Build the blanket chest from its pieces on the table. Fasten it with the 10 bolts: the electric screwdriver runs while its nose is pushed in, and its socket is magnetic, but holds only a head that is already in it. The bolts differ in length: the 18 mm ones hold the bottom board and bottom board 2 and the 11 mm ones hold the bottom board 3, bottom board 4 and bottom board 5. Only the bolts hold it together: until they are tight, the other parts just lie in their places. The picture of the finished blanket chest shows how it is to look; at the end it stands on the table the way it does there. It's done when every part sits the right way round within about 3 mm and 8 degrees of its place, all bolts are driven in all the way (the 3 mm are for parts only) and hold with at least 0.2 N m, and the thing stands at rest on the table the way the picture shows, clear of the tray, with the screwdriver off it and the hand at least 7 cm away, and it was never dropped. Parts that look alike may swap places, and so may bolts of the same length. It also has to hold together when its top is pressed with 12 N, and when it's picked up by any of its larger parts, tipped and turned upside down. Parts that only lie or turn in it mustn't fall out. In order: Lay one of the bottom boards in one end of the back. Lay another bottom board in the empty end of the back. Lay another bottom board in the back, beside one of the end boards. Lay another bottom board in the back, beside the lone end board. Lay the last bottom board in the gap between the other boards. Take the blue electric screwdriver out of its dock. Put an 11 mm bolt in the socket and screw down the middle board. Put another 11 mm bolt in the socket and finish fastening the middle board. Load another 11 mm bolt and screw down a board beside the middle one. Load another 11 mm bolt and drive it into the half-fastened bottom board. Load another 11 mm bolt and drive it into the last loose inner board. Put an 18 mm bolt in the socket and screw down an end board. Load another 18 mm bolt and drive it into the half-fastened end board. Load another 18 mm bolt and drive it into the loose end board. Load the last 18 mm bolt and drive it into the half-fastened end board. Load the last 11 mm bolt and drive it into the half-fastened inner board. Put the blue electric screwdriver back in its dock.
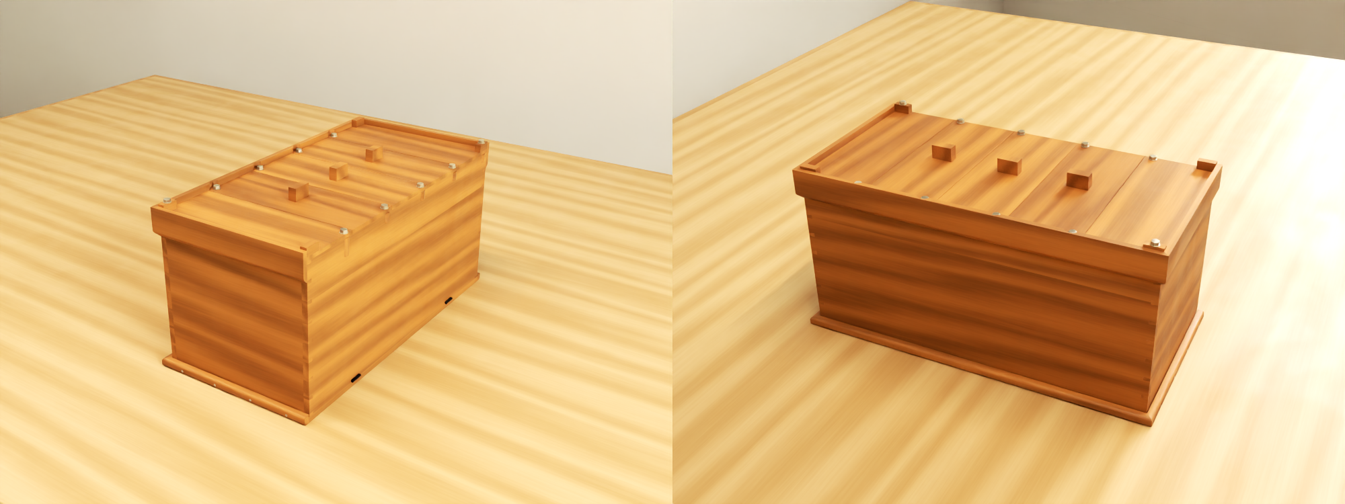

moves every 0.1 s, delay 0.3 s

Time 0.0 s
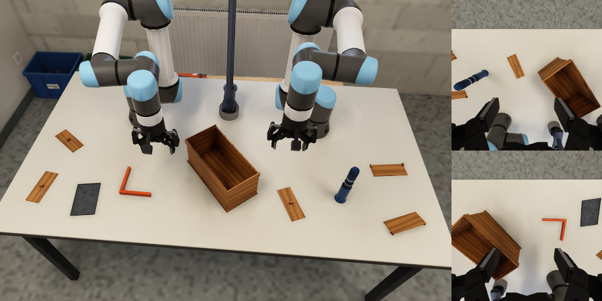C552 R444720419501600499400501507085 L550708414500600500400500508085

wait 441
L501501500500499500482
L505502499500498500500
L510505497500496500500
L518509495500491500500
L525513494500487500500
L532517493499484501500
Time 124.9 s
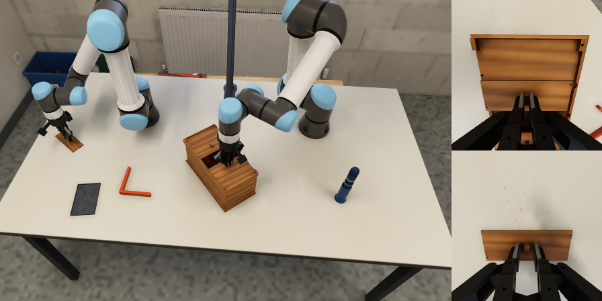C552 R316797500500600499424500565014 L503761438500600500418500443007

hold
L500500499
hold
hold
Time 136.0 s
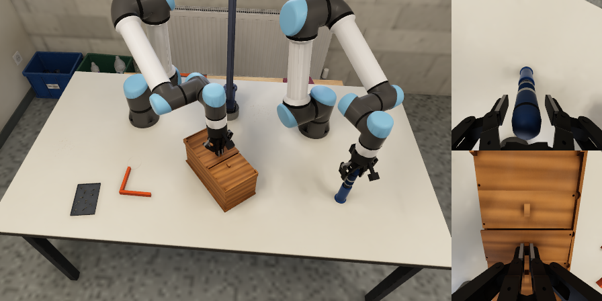C552 R494760450504600495418501443007 L619761424500600500404500473047

L500500500500500500490
hold
hold
hold
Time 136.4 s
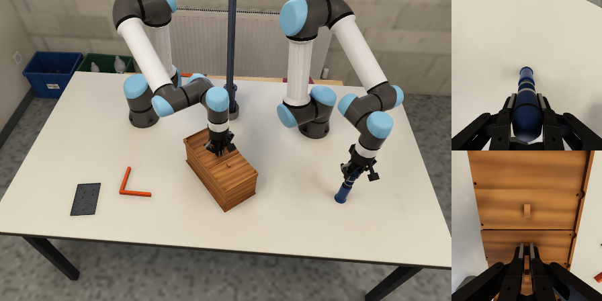C552 R494761450501600500418501443007 L619761424500600500404500473034

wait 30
R500500499500500500514
R500500499500500500509
R500500500
hold
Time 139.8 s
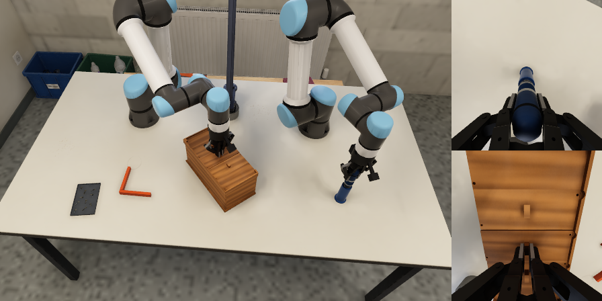C552 R494761450501600500418501443018 L619761424500600500404500473034

hold
hold
R500498500
R500494500
R495489499
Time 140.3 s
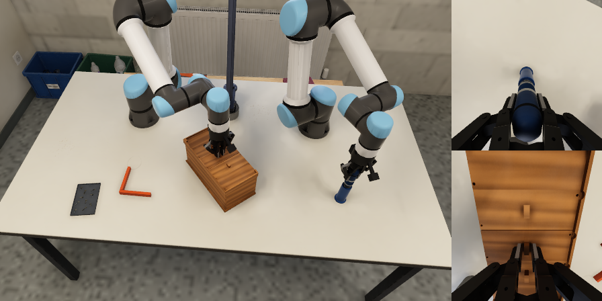C552 R494761450501600500418501443016 L619761424500600500404500473034

R485484496
R473485493
R462491489
R455498487
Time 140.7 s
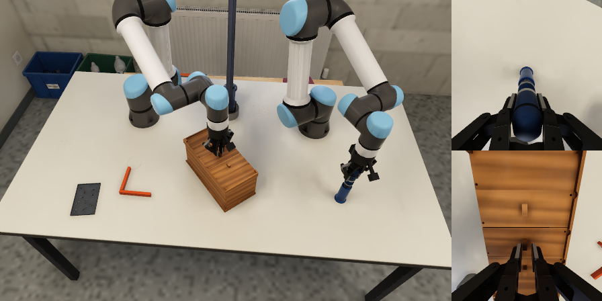C552 R491757449501600500418501443016 L619761424500600500404500473034

R453502487
R453505487500500501493
R453508488500499501500
R453511488
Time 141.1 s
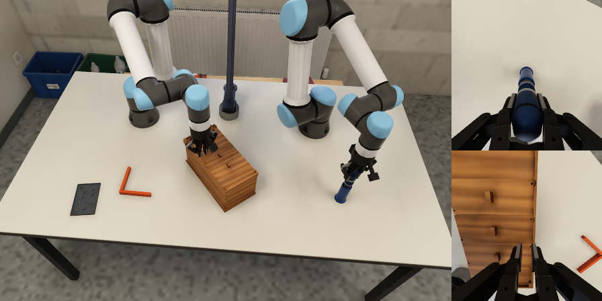C552 R473754444502600500418501443016 L619761424500600500404499473034

R453512486
R453513484
R452514483
R451515484
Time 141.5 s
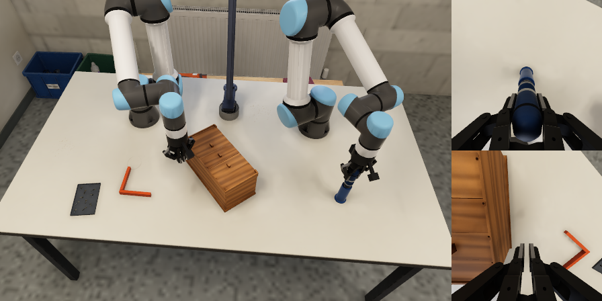C552 R452759438502600500418501442008 L619761424500600500404500473034

R452514487
R451514487
R451515487
R451515487
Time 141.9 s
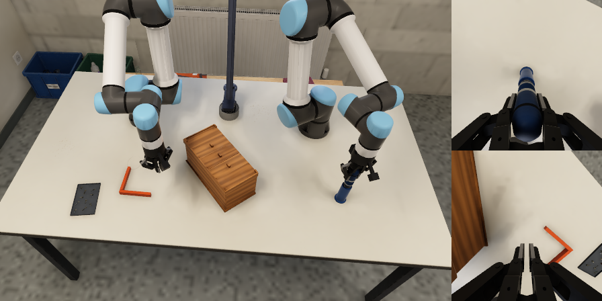C552 R431765431501600500418501442008 L619761424500600500404500473034

R451514486
R452513485
R453513484
R453514484
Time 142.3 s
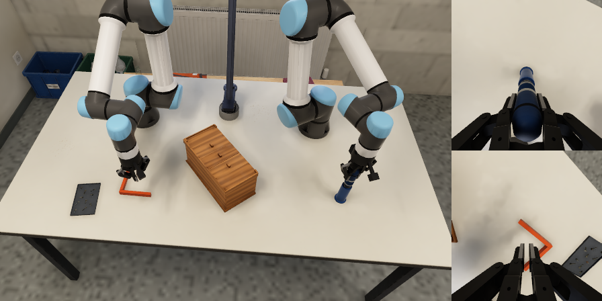C552 R410771425501600500418501442008 L619761424500600500404500473034

R454513485
R454513486500499501500
R454513486
R455514487
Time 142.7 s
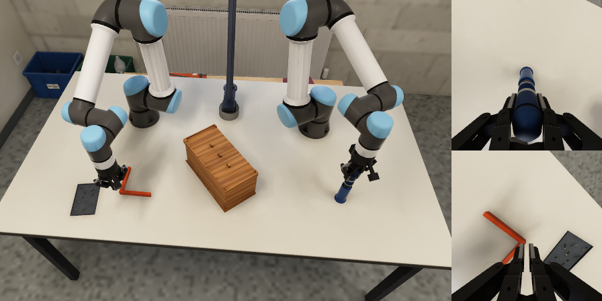C552 R389777418501600500418501442008 L619761424500600500404500473034

R461512487
R468510490
R478506493
R489503497499500500500
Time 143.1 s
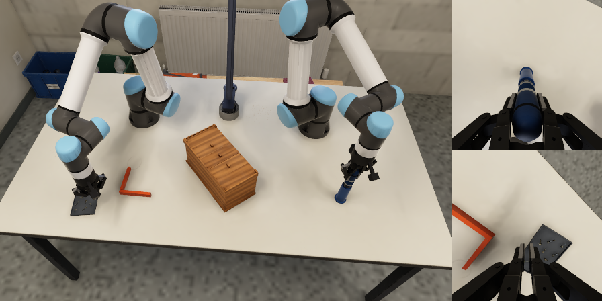C552 R370783412501600500419501441008 L619761424500600500404500473034

R495501499
hold
hold
hold
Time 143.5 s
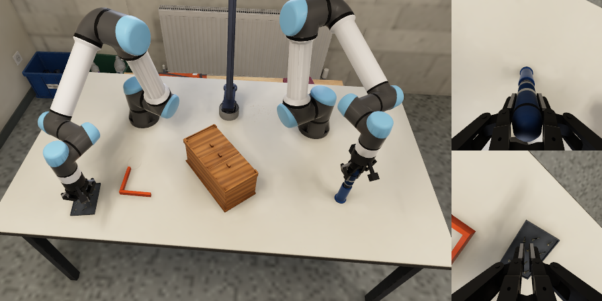C552 R364784411501600499419500441008 L619761424500600500404500473034

hold
hold
hold
hold
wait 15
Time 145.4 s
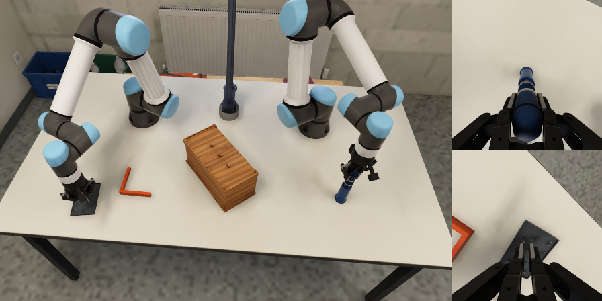C552 R364784411501600499419500441008 L619761424500600500404500473034

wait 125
R500501500499500499500 L500495500
R500503501497501498500 L500489500
R501506502494502496500 L499478499
R501509502492502495500 L498466499
R500511502489503493500 L498456499
R501512501487504492500 L498451500
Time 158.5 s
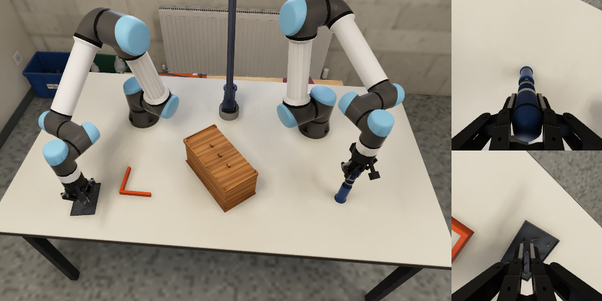C552 R364785411503600496418500442008 L619758424500600500404500473034

R501511502488503492500 L494451501500501500500
R501509502489502494500 L486455501500502500500
R500506502492502496500 L471469501501505500500
R500504501496502497500 L457483502501507500500
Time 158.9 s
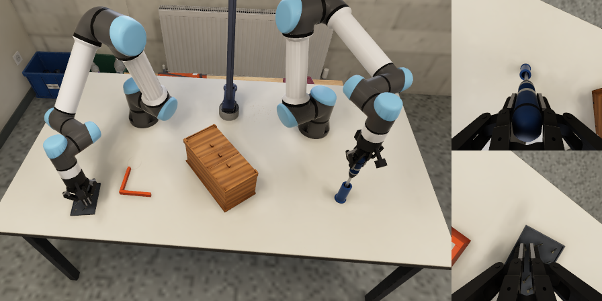C552 R364791412514597478416500446008 L617737424500600499403500474034

R500502500498501498500 L451490503500508500500
L450490503500508501500
L450490504500508501500
L451491505500508501500
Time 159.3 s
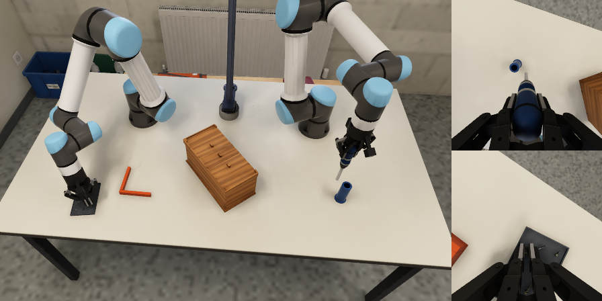C552 R364792412518594470414500448008 L601727425501600500401501483034

L449490505500508501500
L449489505500508501500
L449489506500508501500
L451490507500508501500
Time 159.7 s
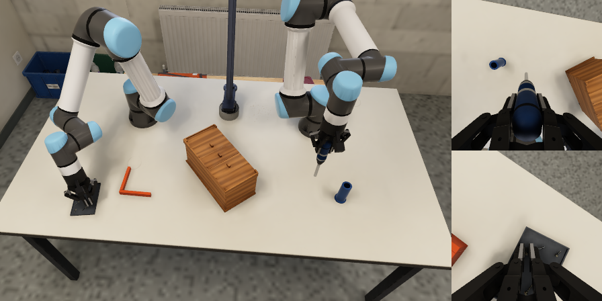C552 R364792412518594470414500448008 L579723427501600500400501495034

L450490507500508501500
L450490506500508501500
L450490504500508501500
L449491502500509501500
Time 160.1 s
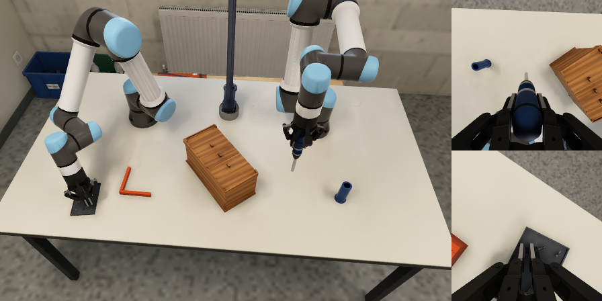C552 R364792412518594470414500448008 L557719429501600500400501507034

L450492502500508501500
L451491504500508502500
L451491505500508502500
L449492505500508501500
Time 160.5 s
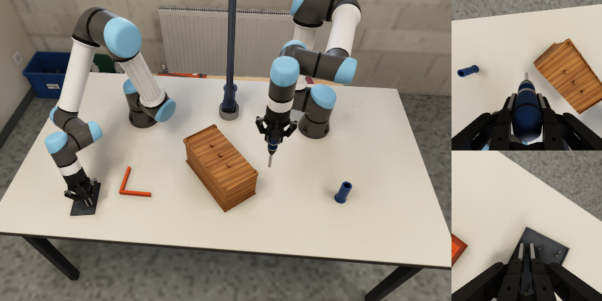C552 R364792412518594470414500448008 L535715431501600500402501519034

L448491505501508500500
L448489504500508501500
L449488504500508501500
L450488504500508501500
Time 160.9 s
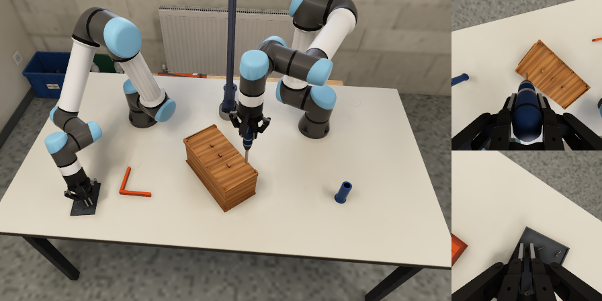C552 R364792412518594470414500448008 L516712433500600500404500530034

L450489503500508501500
L449490503500508501500
L448490503501508500500
L449489503501508500500
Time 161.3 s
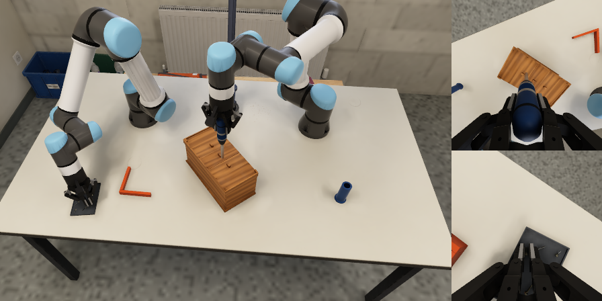C552 R364792412518594470414500448008 L491706435500600500409500542034

L456492504500507501500
L465494504500506501500
L475496503500504501500
L485498502500503501500
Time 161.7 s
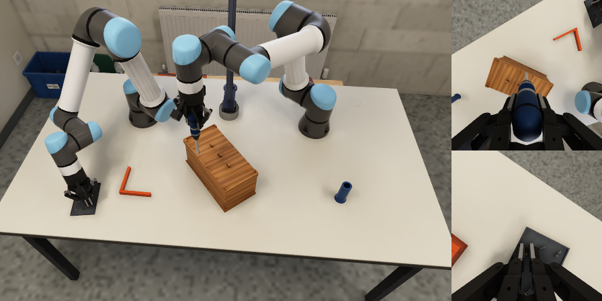C552 R364792412518594470414500448008 L470702436500600500415500553034

L493498501
hold
hold
hold
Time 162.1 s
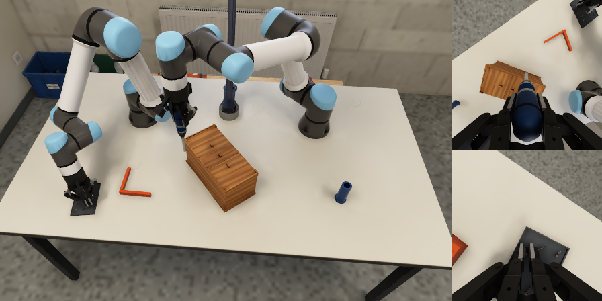C552 R364792412518594470414500448008 L462701437499600500418500557034

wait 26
R500501500
R501503500
R501504501
R500504501
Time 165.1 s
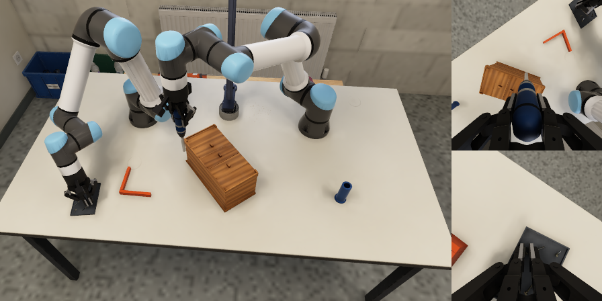C552 R364793412518594470414500448008 L462701437499600500418499557034

R500503500
R500503500
R500502500
R500502500
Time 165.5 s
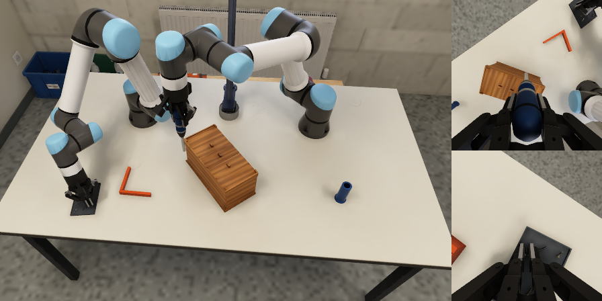C552 R364794412518594470414500448008 L463701437499600500418499557034

R500502499
R500503499
R500502500
R500502501
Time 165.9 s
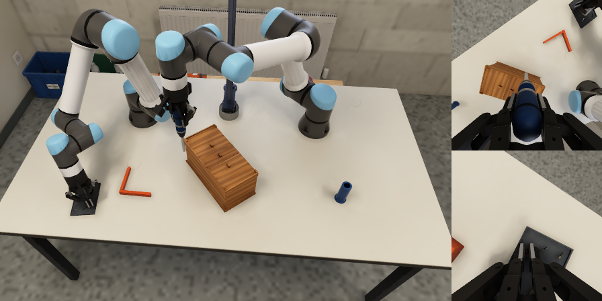C552 R364795412518594470414500448008 L463701437499600500418499557034

R500502500
R500502500
R500502500
hold
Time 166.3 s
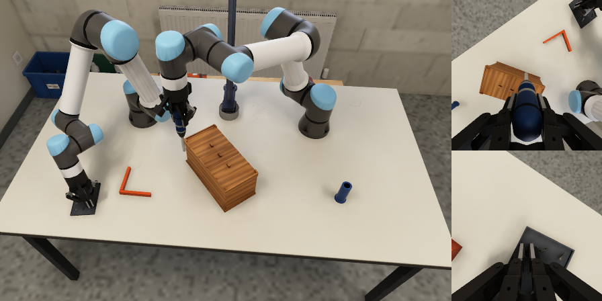C552 R364796412518594470414500448008 L463701437499600500418499557034

R501501500
hold
R500500500
hold
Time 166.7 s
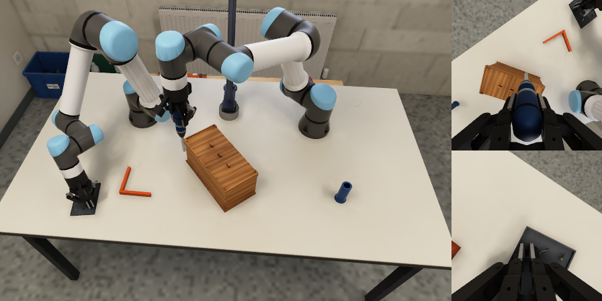C552 R365797412518594470414500448008 L463701437499600500418499557034

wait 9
R499499500500500500492
hold
R500500500
hold
hold
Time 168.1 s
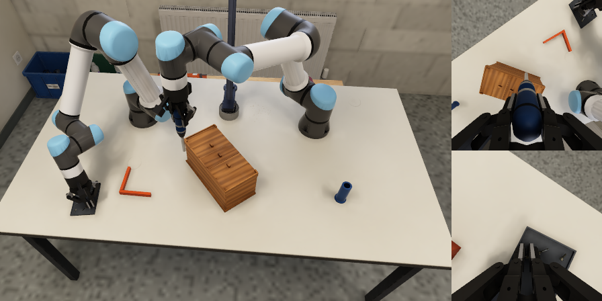C552 R364797412518594470414500448002 L463701437499600500418499557034

hold
R500498500
R500493500
R500489499
R500488500
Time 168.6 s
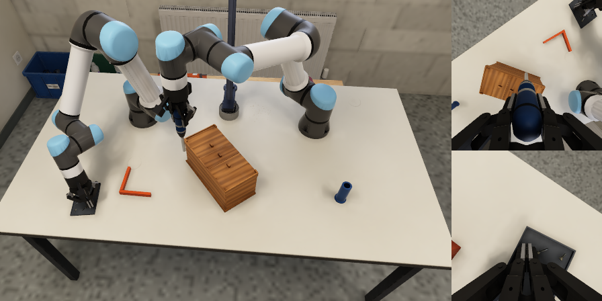C552 R365797412518594470414500448002 L463701437499600500418499557034

R500491500
hold
hold
hold
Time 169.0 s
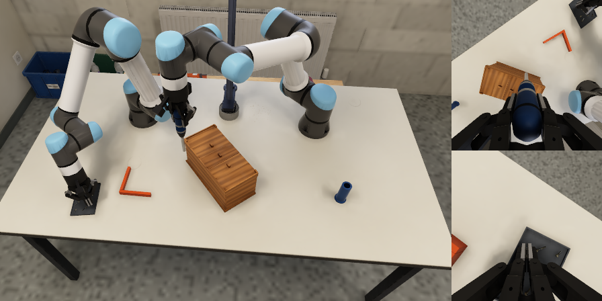C552 R364792412518594470414500448002 L463701437499600500418499557034

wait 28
R501499500501501501500
R503497501501502501500
R507495502503505502500
R511493503506508503500
R516491504508511504500
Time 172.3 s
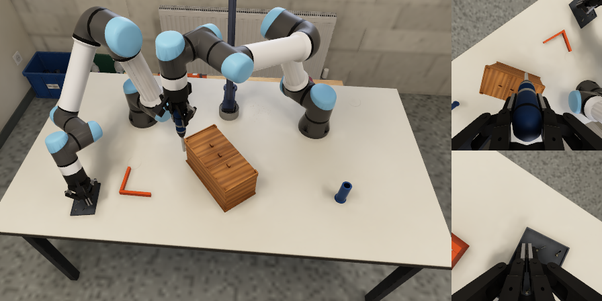C552 R365791412517594470414500450002 L462701437499600500418499557034

R520489505510513504500
R522488505511513504500
R523488505511514503500
R522489505511514503500
